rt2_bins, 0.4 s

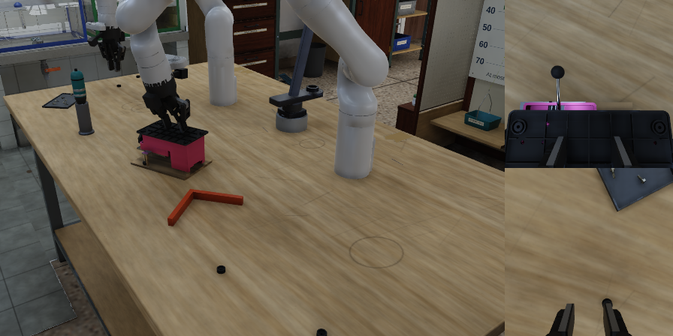R 326 -683 102, 2 0 -100, 35 -94 0, 29. L 418 31 121, -30 -14 -94, -43 90 0, 43. Camera 906 1117 586, -50 -74 -46, -83 56 0

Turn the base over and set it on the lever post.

0 113 102 96 128 132 128 170 128 128 128 128 128 128 154
